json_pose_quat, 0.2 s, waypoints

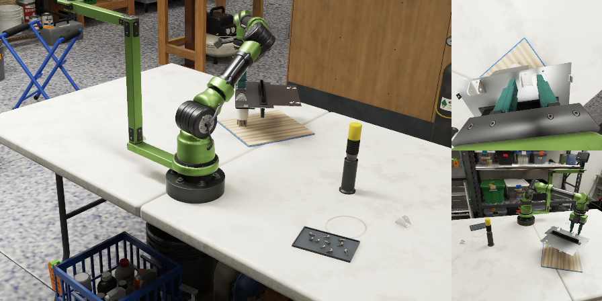R 469 220 916, 0 0 -100, 77 64 0, 40. Camera -1131 -1054 1618, 69 58 -43, 65 -76 3
{"arm": {"position": [0.469, 0.220, 0.916], "rotation": [0.003, -0.423, -0.906, -0.001], "gripper": 0.040}}

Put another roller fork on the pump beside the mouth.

{"arm": {"position": [0.469, 0.219, 0.907], "rotation": [0.002, -0.419, -0.908, -0.002]}}
